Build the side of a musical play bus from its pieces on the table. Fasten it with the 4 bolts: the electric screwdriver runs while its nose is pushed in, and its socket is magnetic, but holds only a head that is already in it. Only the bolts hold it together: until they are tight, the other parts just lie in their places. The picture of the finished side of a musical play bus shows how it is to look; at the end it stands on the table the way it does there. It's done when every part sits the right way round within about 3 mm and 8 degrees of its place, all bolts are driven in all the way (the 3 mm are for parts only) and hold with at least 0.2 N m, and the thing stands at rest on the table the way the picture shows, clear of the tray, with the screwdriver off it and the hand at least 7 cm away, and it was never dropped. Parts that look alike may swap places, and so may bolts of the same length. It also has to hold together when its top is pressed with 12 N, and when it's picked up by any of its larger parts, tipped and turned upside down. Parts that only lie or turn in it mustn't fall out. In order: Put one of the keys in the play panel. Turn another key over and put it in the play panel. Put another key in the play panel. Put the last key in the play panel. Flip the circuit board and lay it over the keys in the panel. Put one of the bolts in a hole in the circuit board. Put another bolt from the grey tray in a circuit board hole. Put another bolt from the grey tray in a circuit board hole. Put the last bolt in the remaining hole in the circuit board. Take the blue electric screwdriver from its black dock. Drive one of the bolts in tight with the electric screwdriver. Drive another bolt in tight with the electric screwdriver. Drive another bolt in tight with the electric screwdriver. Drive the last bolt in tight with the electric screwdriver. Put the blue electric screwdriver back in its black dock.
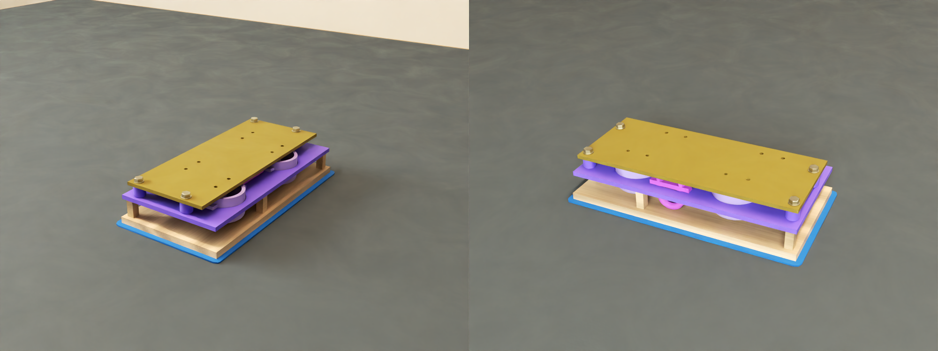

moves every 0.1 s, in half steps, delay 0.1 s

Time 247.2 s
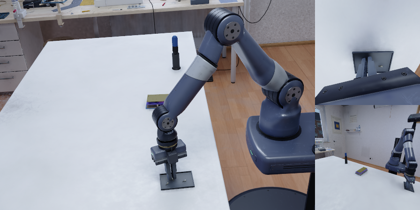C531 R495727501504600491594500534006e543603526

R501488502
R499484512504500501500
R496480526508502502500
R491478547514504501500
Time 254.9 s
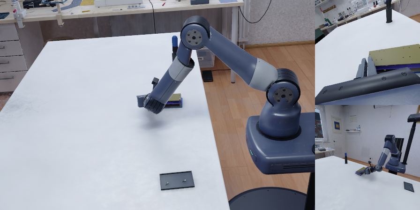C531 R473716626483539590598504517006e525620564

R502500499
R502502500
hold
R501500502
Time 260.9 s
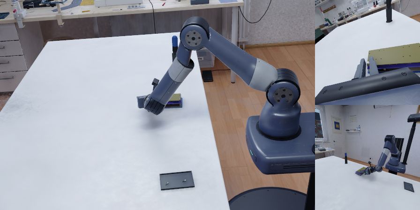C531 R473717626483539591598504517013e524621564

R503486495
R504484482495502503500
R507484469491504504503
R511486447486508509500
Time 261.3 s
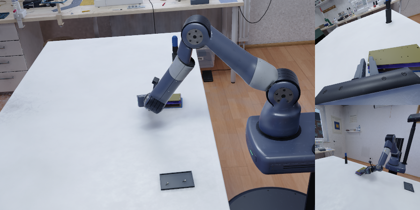C531 R473715625483540590599505516013e526618563

R513490427479512511500
R514492407474514512496
R517492395470516515500
R518494389468518515500
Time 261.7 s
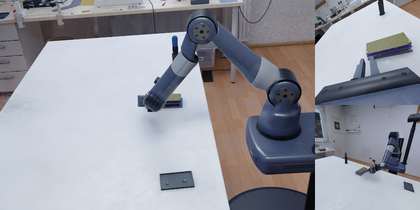C531 R475712609486551585599514507012e530612555

R520498390468518515500
R520502392468518515500
R521502394466518513500
R520502392466518513500
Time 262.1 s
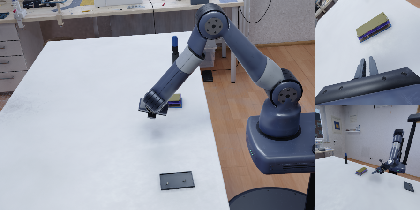C531 R479712585489568572596526490012e537604545

R518504389466518513500
R519506387465518510500
R518506389465518508500
R519506387465520508500
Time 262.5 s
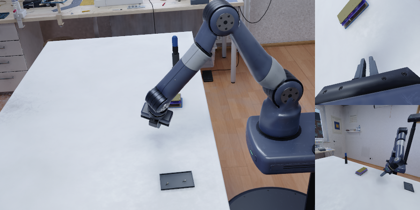C531 R483713564491582557592529473012e543600538

R519506387465520508500
R519508387465520508500
R516510389466520506500
R517514387464520504500
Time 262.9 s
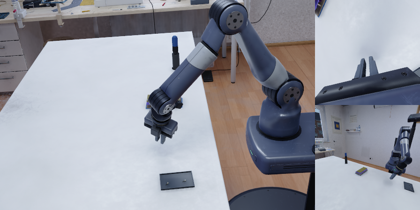C531 R487714536492594534583525451012e547597533

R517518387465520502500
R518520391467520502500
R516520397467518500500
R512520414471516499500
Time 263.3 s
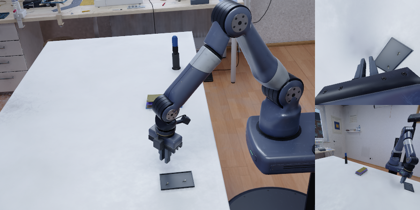C531 R490718512492599511574513434012e548598527

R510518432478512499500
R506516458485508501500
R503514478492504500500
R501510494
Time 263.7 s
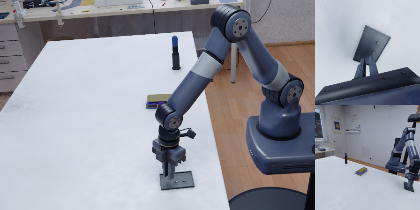C531 R492722497493600496568502427012e547600524

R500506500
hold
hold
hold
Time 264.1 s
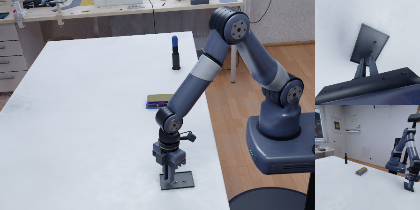C531 R492724495493600494567500426012e546601523

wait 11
R502496500
R502492500
R503486503
R506480499500498500500
R514474495500494500500
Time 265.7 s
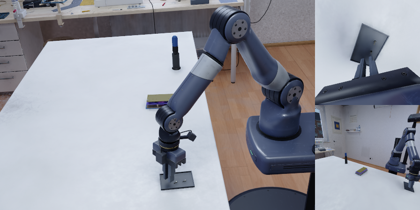C531 R493723496493600494567500426012e547600523

R524462487502488499500
R534450479503482497500
R544440471503474497500
R555432466505470497500
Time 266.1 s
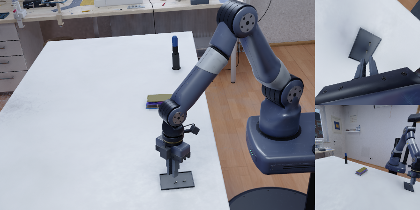C531 R497715493495600495574500432012e553596524

R560426463505468497500
R565426462505466497500
R562430465505468497500
R552440471505474495500
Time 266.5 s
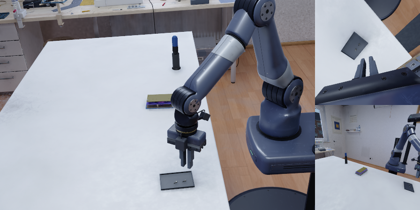C531 R510699484497600497588501452012e566589525

R538454478503480497500
R526468484500486498500
R516482494500492498500
R507492497
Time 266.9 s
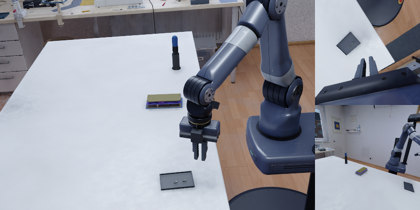C531 R518689479499600500594501466012e574586527

hold
R501500502
hold
hold
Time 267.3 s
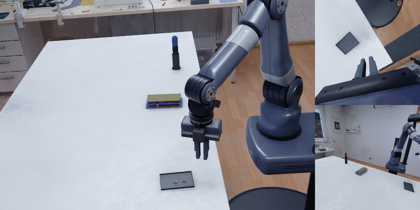C531 R519688478500600500595500468012e574586527

hold
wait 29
B500497500
B500487500
B500474500
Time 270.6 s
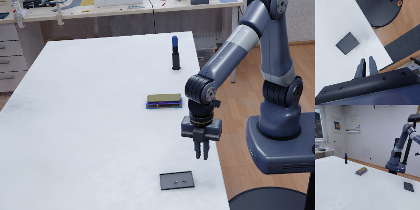C531 R519688479500600500595500468012e574586527

B500461500
B501451500
B501443500
B501440500
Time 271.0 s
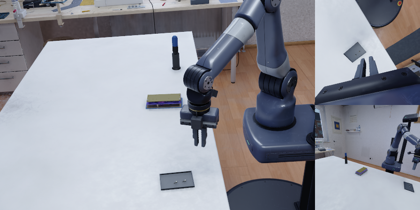C531 R519688498500600500595500468012e574586543

B500440500
B500443500
B501449500
B501458501
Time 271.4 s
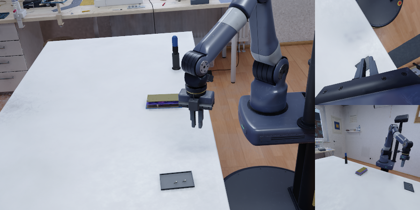C531 R520688523500600500595500468012e574586569

B500470500
B500483500
hold
hold
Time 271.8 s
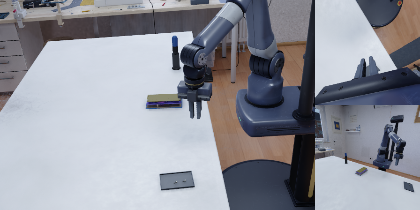C531 R520688535500600500595500468012e574586582

hold
hold
hold
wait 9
R500500500500494500500
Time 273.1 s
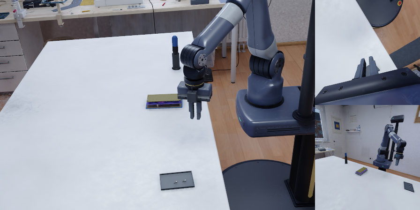C531 R520688534500600500595500468012e574586582

R499502498500482500500
R497506493500464500500
R496512489500442502500
R494516482500424502500
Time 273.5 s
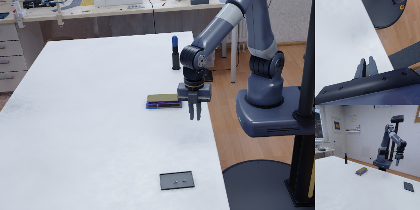C531 R519689533500600500598500482012e573587581

R493518476500408502500
R494520474501398502500
R493522476501396502500
R493522478501396502500
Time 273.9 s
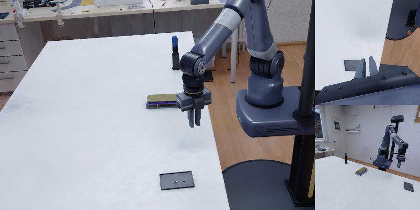C531 R518693528499600500589501546012e570589577

R493520478501398502500
R493522476501396502500
R493522476501396502500
R495522478503396503500
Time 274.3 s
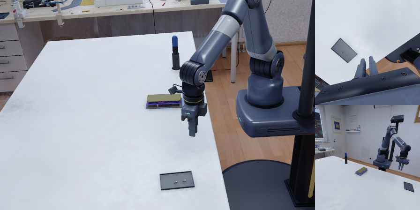C531 R516698523497600500530501595012e567592572

R495520478503396503500
R493520476503396503500
R494518474503396503500
R494520474506396501500
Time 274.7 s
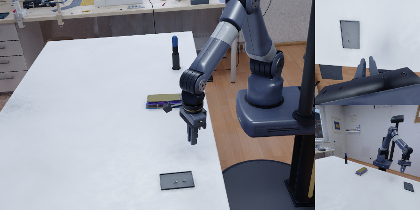C531 R514703517496600500454498589012e564595568

R493520476506396501500
R493522476503396503500
R493520476503396503500
R493520476505396503500
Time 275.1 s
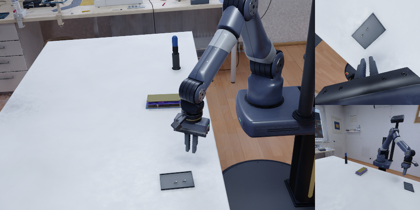C531 R513708511495600499405495531012e562599563

R493520476505396503500
R493520478505398503500
R493520478505398503500
R493522476507396504500
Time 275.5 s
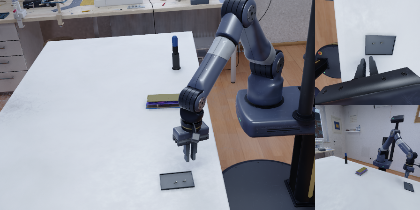C531 R511712506493600499411494455012e559603558

R494520474507396506500
R495520476507398504500
R493520478505402503500
R494522480505412503500
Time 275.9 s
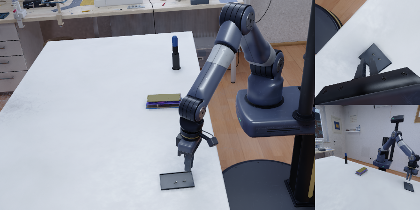C531 R510717500492600499469496405012e557608553

R496518483505430503500
R498516489503450503500
R499514496501472502500
R500512500500488500500
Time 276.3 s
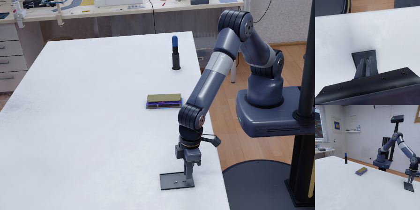C531 R508722496491600498522500403012e556612550

R500508500
hold
hold
hold
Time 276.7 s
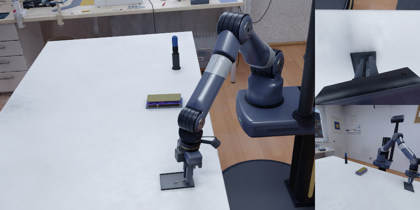C531 R508724496491600498528500404012e555613549

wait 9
R501500502
R501502504500502500500
R501506506500504500500
R501508506500506500500
R501510506
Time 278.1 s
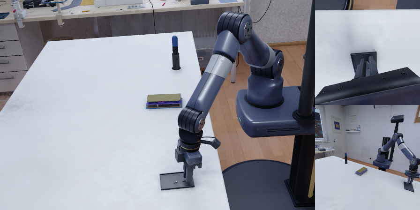C531 R508725496491600498526500403012e555613549

R499510504
R500508502
R500504500
R501498502
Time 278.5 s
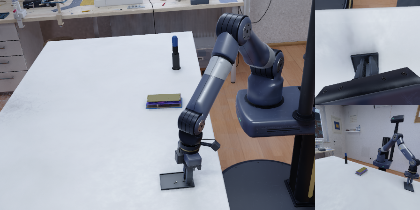C531 R508727497491600498524500403012e554614549

hold
R500498500
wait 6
R501498502500500500488
hold
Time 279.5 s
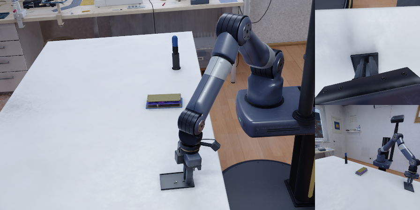C531 R508727497491600498524500403012e554614549

hold
hold
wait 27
R502496500
R502492500
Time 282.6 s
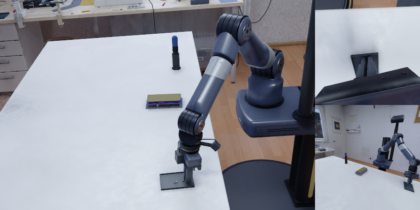C531 R508727497491600498524500403006e554614549

R500488502
R502484511499504498500
R503480523499510494500
R506476543500520490500
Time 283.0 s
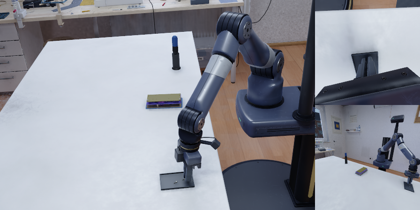C531 R508725498492600498523500403006e555612550

R508472563500530484500
R509470582497538477500
R510470595496542472500
R510468597494544472500
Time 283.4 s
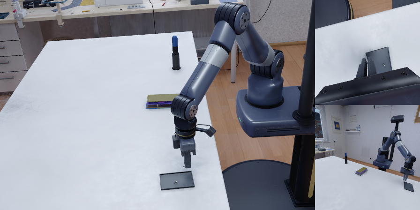C531 R509720508501600498506498400006e554606558

R510464597492546471500
R510466597492548471500
R506474594490548473500
R504482596486550474500
